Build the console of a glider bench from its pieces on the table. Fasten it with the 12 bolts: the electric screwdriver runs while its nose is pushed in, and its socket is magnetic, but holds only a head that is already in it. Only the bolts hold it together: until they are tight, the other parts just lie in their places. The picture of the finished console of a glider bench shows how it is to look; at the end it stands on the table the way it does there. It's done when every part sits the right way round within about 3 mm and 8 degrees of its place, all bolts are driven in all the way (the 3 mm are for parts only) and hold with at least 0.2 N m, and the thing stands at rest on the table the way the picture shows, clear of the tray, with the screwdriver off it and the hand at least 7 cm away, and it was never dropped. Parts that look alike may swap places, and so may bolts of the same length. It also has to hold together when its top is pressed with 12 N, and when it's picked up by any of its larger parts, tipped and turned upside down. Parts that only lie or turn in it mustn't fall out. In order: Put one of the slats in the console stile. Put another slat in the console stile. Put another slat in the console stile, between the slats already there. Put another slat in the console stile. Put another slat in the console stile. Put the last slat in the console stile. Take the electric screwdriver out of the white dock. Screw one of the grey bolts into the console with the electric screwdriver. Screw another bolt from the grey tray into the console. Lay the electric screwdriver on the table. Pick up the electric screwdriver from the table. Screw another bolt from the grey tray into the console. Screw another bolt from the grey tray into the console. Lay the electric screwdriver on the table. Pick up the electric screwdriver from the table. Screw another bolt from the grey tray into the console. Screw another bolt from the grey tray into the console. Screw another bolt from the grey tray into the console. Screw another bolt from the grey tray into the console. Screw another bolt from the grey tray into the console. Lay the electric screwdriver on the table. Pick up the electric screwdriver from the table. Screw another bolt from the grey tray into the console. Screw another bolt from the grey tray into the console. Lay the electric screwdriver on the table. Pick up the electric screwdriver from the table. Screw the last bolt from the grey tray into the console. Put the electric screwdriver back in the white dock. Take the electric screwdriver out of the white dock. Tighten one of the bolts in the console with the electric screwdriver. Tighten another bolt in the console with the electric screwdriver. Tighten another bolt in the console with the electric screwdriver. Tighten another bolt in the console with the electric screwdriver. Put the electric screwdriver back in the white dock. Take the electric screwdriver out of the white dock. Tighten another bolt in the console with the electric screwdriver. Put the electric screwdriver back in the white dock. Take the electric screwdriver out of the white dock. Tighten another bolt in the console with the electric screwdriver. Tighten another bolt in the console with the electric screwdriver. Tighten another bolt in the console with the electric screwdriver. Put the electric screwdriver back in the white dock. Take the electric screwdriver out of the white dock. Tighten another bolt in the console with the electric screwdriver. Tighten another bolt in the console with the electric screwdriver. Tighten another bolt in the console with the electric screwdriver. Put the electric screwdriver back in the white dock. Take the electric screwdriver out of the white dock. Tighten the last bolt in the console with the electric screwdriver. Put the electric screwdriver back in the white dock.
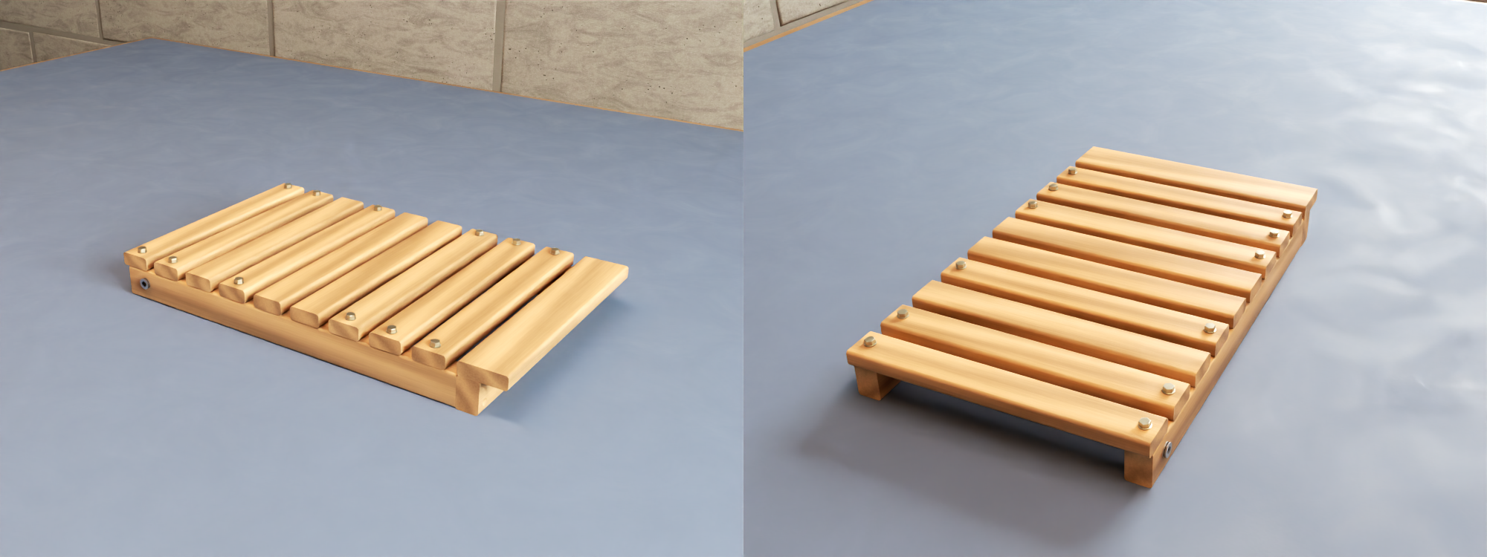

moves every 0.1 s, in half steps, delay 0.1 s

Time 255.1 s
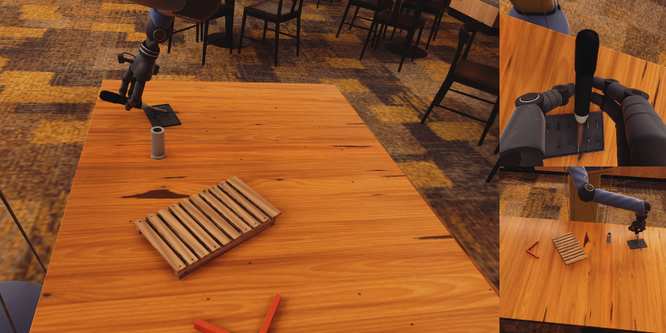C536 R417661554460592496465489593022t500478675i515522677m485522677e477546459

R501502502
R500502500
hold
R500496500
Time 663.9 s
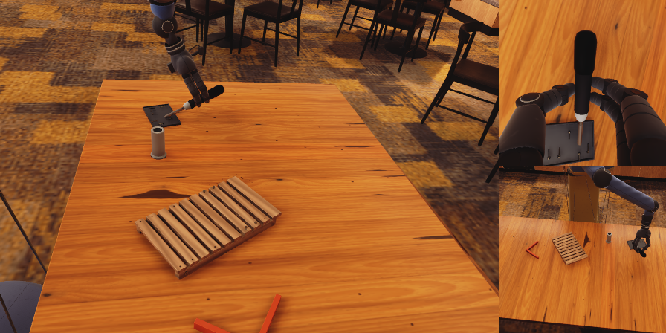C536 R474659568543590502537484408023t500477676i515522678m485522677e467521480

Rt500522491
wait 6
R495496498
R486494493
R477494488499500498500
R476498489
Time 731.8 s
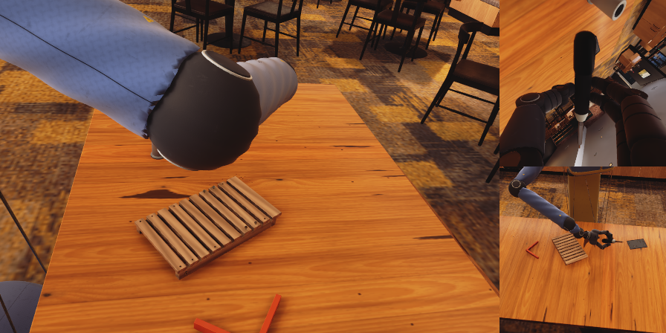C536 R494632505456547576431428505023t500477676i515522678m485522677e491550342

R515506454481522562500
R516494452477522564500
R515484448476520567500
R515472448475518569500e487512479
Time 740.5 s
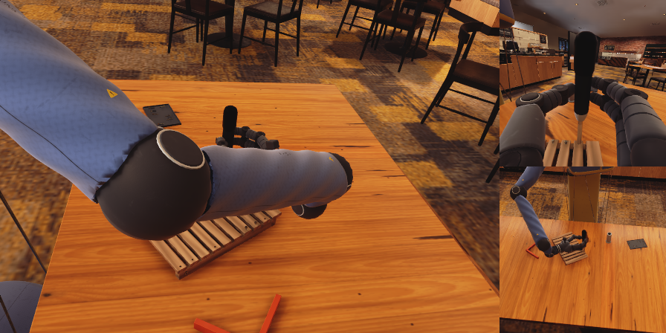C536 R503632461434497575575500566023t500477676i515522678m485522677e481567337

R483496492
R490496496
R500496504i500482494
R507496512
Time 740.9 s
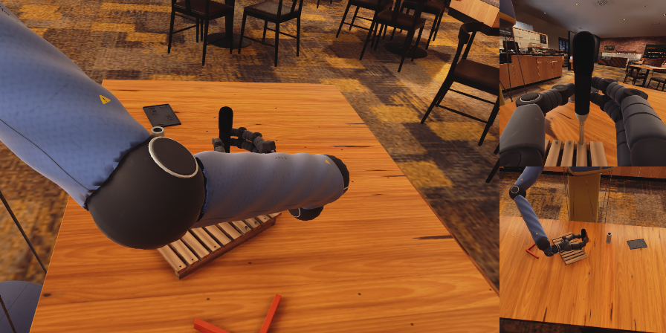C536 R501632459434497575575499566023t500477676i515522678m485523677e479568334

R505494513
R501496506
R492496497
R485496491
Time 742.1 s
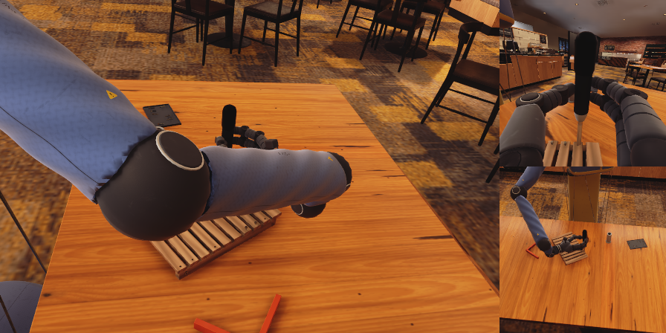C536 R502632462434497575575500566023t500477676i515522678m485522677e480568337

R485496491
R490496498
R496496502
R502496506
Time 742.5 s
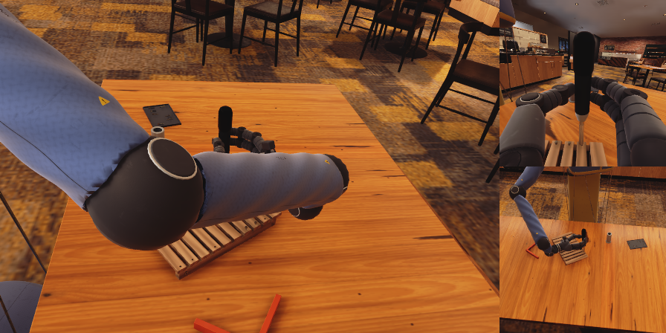C536 R500632460434497575575499566023t500477676i515522678m485523677e479568334

R504496505
hold
hold
hold
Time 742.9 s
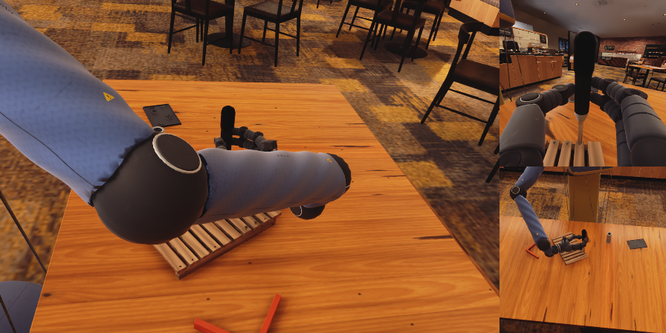C536 R502632460434497575575500566023t500477676i515522678m485522677e480568336

hold
Re497528534
hold
R493502503
R494506501e515484515
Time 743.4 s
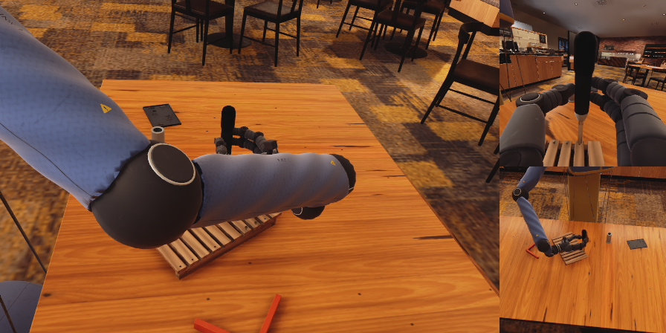C536 R502632460434497575575500566023t500477676i515522678m485522677e478572339

R494506501
hold
hold
hold
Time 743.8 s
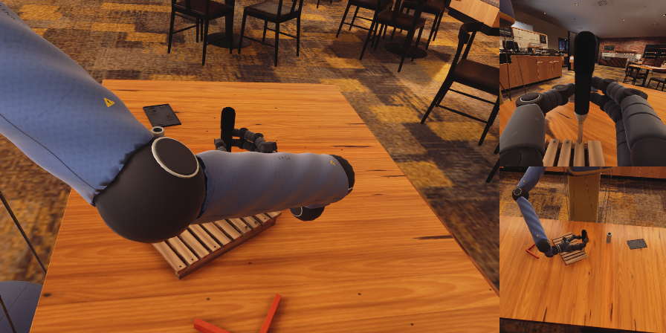C536 R502633460434497575575500566023t500477676i515522678m485522677e479571339

hold
hold
hold
hold
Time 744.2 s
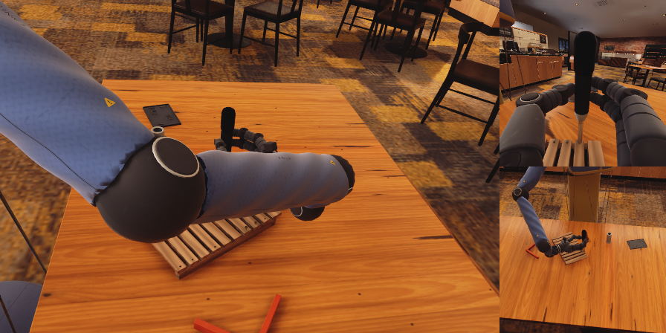C536 R502633461434497575575500566023t500477676i515522678m485522677e479571339

hold
hold
hold
hold
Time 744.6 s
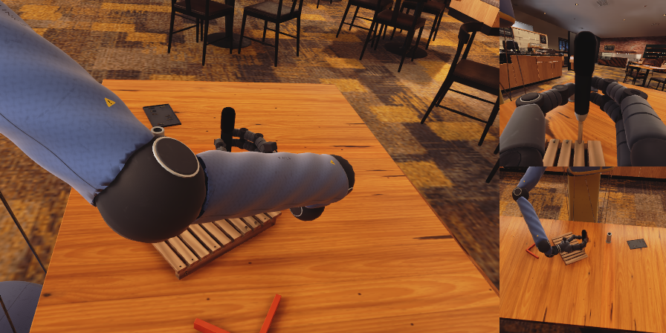C536 R502633461434497575575500566023t500477676i515522678m485522677e479571339

hold
hold
hold
hold
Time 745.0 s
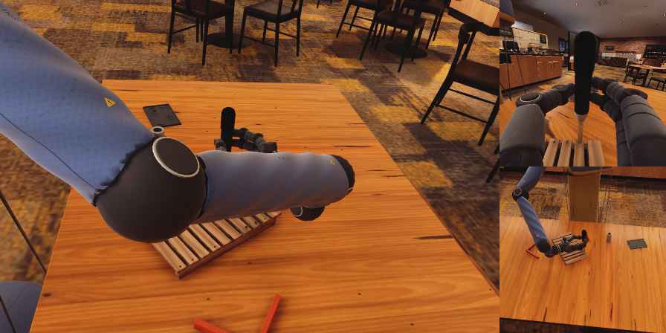C536 R502633461434497575575500566023t500477676i515522678m485522677e479571339

hold
hold
R493498503497500497500
R486494508493500494500
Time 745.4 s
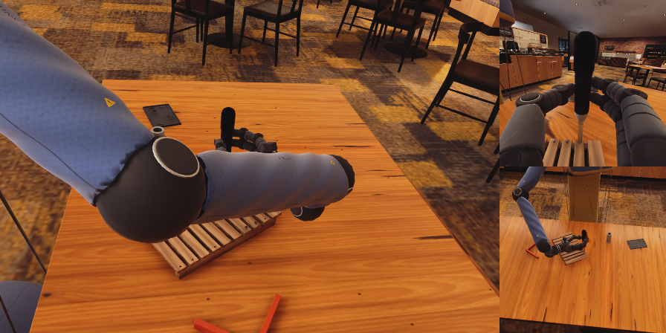C536 R502633461434497575575500566023t500477676i515522678m485522677e479571339

R482494514489500489500e494496476
R481494517486500487500
R481494517483500486500
R480496519483502486500
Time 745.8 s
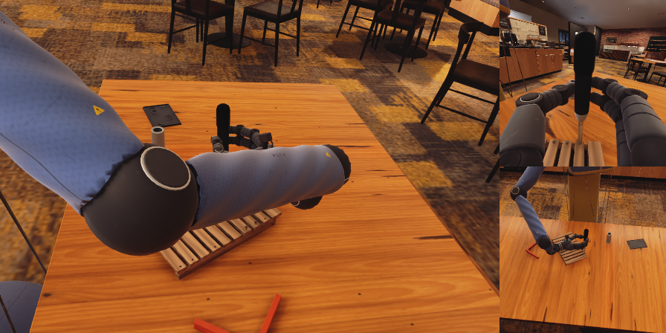C536 R499633463434507575575500566023t500477676i515522678m485523677e477571334

R480496519485502485500e497490482
R482496519486500487500
R482498519484500487500
R482498519485502485500
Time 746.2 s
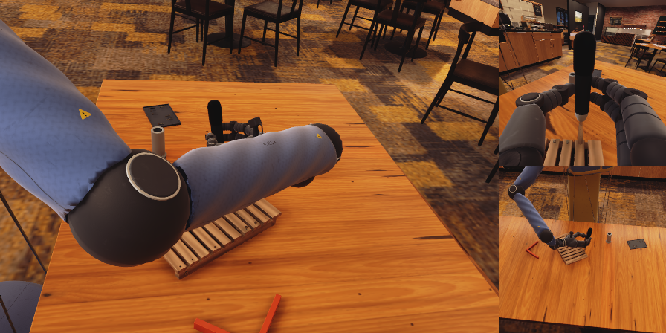C536 R495633467435522573575500566023t500477676i515522678m485523677e476569330

R481498517485502485500
R479500518484500487500
R482496519486500487500
R484486518486500488500
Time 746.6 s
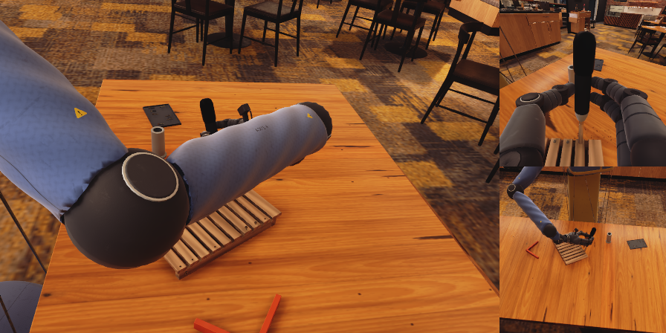C536 R492634471439538570575500566023t500477676i515522678m485523677e476568328

R488482512490500491500
hold
R496494500499500498500
hold
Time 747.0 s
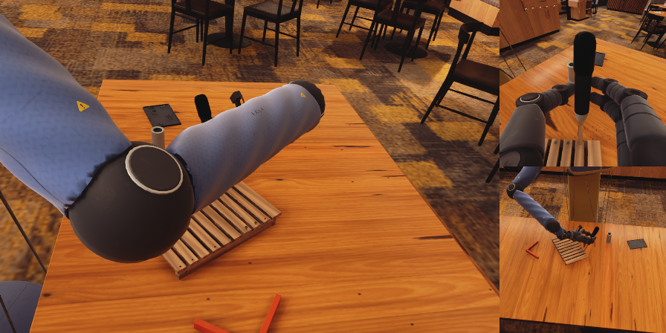C536 R490633474442546567575500566023t500477676i515522678m485523677e477566328

hold
hold
hold
hold
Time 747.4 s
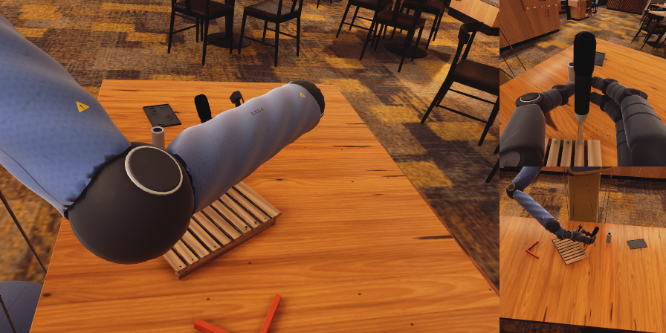C536 R490633474442547567575500566023t500477676i515522678m485523677e477566328

hold
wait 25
R496480502
R497458503501498497500
R498440512507492486500
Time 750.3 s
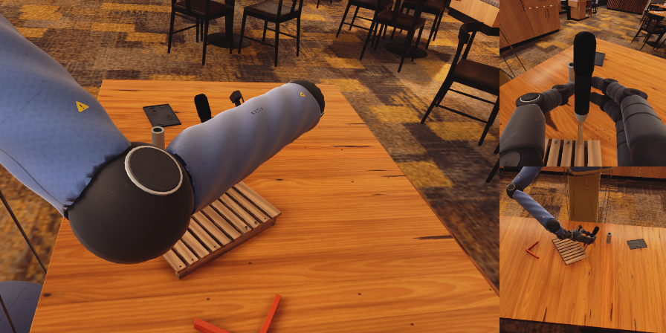C536 R490630474442547567575499566023t500477676i515522678m485523677e477565327

R498434525514486472500
R492450536520480461500
R488476542522474456500
R488502549525470450500e521490530
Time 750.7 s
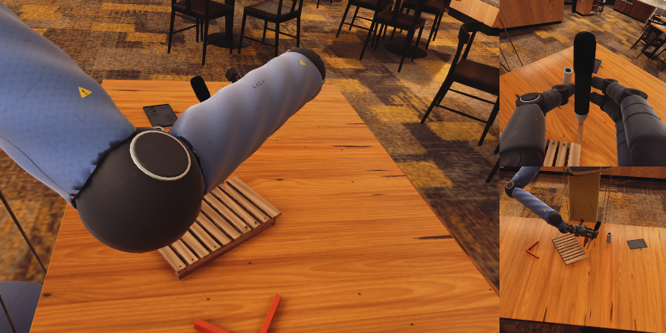C536 R489620480445552565563475573023t500477676i515522678m485522677e481561330

R489524550526468448500
R493538549525466446500
R495542550524466444500
R493542549524464444500
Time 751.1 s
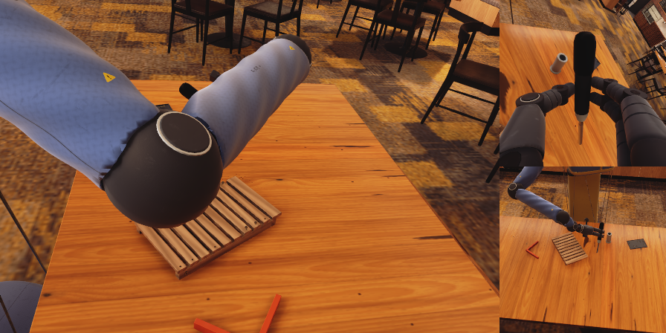C536 R488625489450559563532445577023t500477676i515522678m485522677e484561336

R491540551523460442500
R493536551521458443500e518494547
R496530552520458444500t500523490i500482493
R500522550518458445500
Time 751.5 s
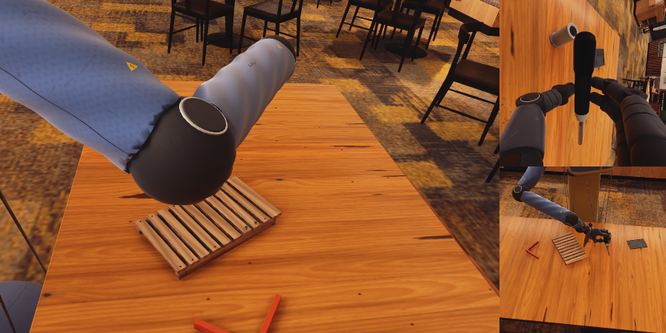C536 R487635501459568561482428567023t500477676i515522678m485522677e487561346

R499514548516458445500
R500502546513458449500
R497492545511456450500
R498484546511456450500
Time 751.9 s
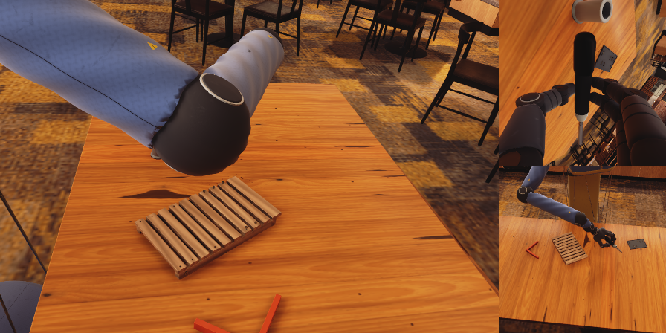C536 R488640511468575558435438544023t500477676i515522678m485522677e491559357

R497480549510456452500e523466553
R500482550507452451500
R500486552506448447500
R501492554506446447500
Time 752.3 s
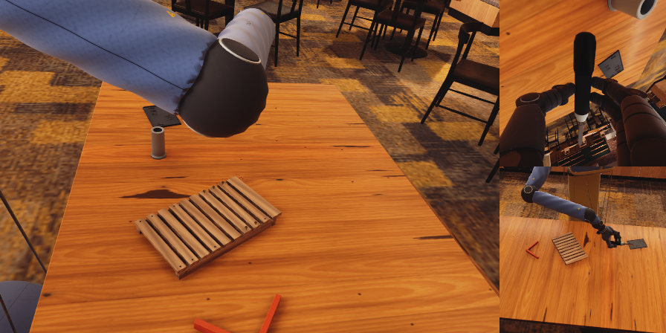C536 R488637523479582554404471507023t500477676i515522678m485522677e497550373

R499494555504446448500
R499496555502444449500
R497498555500444450500e512460580
R500504556497444451500
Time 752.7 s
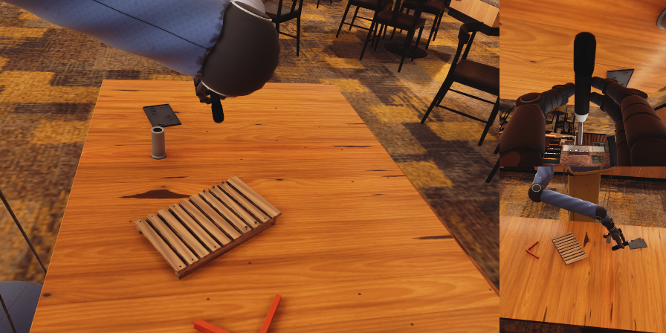C536 R489637534488586550405505469023t500477676i515522678m485523677e500545384

R502508556497442451500
R497512555495442452500
R496512556492442451500
R495508559489440453500t500522491i500481493
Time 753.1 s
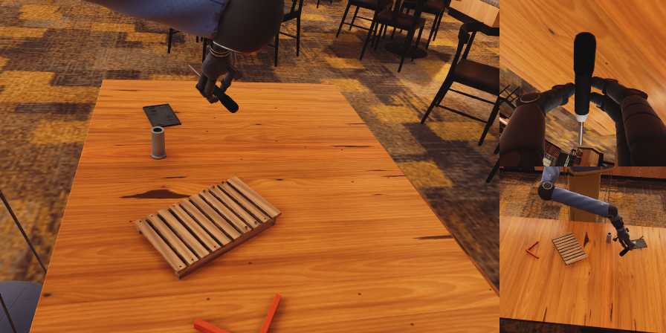C536 R490641548501590544440536428023t500477676i515522678m485523677e500534408

R496502558488440455500e488452601
R495498559486440456500
R494498557484440457500
R489508557482440458500
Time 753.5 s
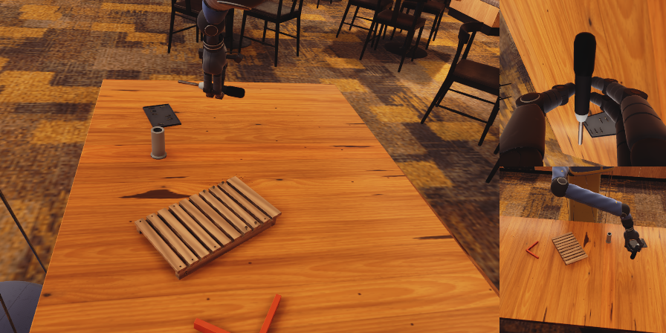C536 R490643559511591539486540410023t500477676i515522678m485523677e498526425

R484520555481442460500
R484536548483448464500
R489550540486458471500
R488548523490474482500
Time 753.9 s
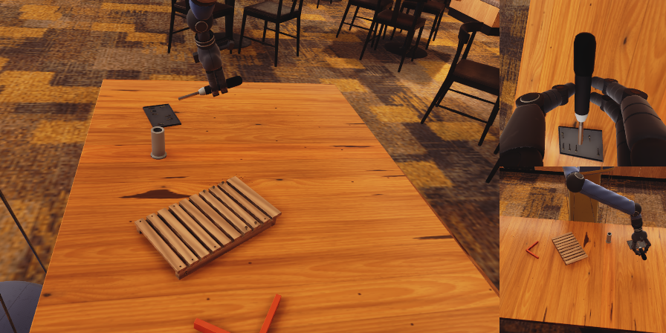C536 R488650572524591534541522412023t500477676i515522678m485523677e488520451

R486536504494490492500
R490518496
hold
hold
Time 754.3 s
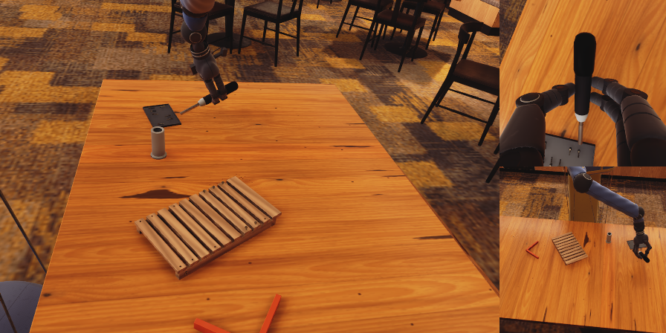C536 R487657574526591532549516415023t500477676i515522678m485523677e486522454

hold
hold
hold
hold
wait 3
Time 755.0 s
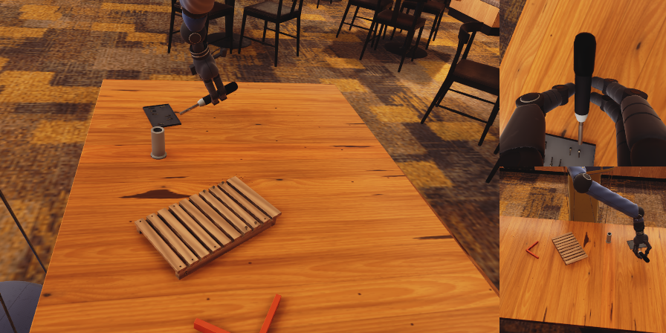C536 R487657574526591532549516414023t500477676i515522678m485523677e486523454

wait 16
R496496500
R488498497501500497500
R475498493
R472502490501498497500
R479504492
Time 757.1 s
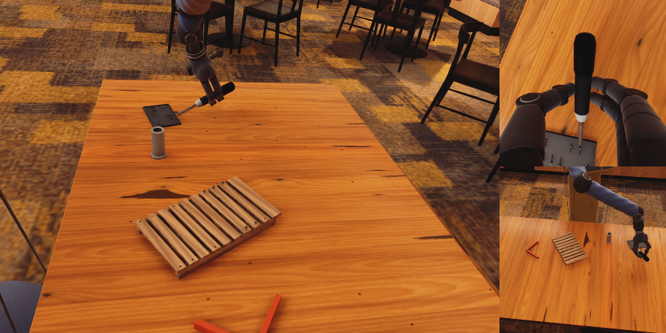C536 R483658572527590533550516415023t500477676i515522678m485523677e486523454

R486504493500500500500
hold
hold
hold
hold
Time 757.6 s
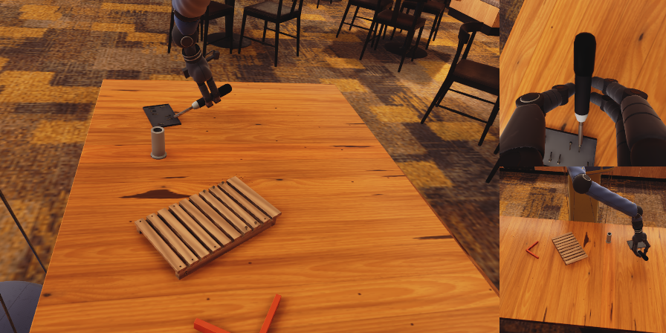C536 R482659571527590533550516415023t500477676i515522678m485523677e486524453

hold
R494496501
R487496499
R481496495
R479496492e499498503
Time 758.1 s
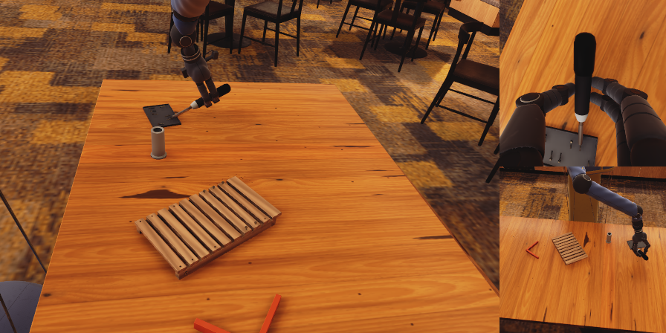C536 R480659571527590533550516415023t500477676i515522678m485523677e486524453

R476496490
R476494490
R476496490
R476496490
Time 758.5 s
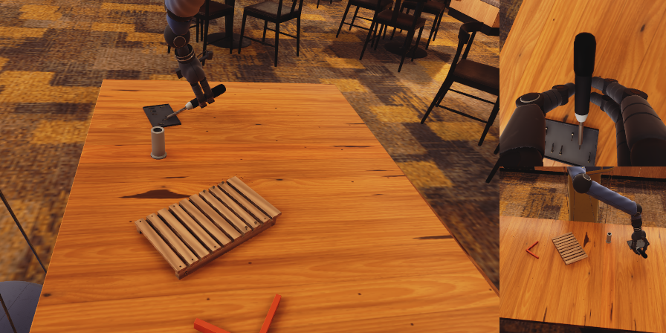C536 R475659569527590533550516415023t500477676i515522678m485523677e486523453

R476496490
R478496490
R476496490
R479496492
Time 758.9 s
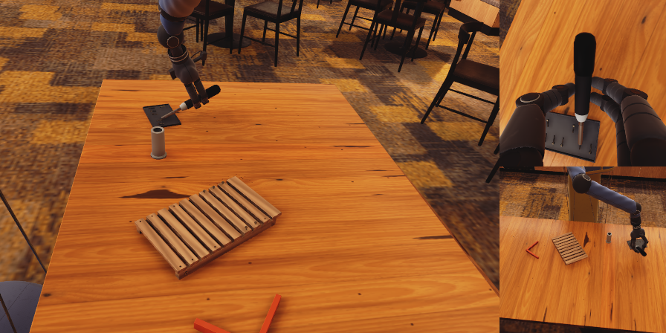C536 R471659567527590533550516415023t500477676i515522678m485523677e487523453

R487496495
R503492503
R519488509
R525486513
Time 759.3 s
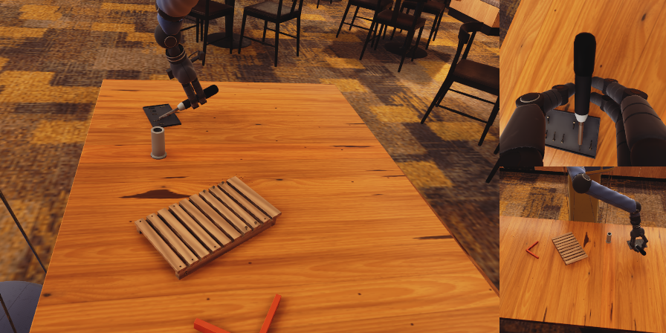C536 R471658567527590533550516415023t500477676i515522678m485523677e487523453

R520486511
R509490507
hold
hold
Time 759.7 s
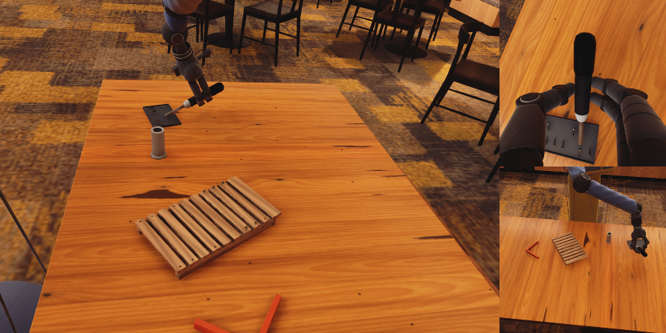C536 R474657568527590533550516415023t500477676i515522678m485523677e487522453

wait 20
R496496500
R488500497
R480504493
R480506493
R484504494
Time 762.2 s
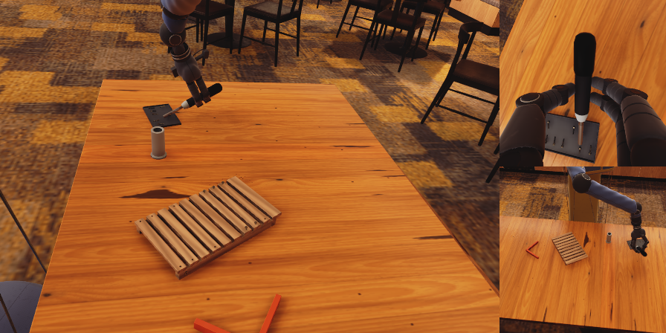C536 R472658567527590533550516415023t500477676i515522678m485523677e486523453

R490500498
hold
hold
hold
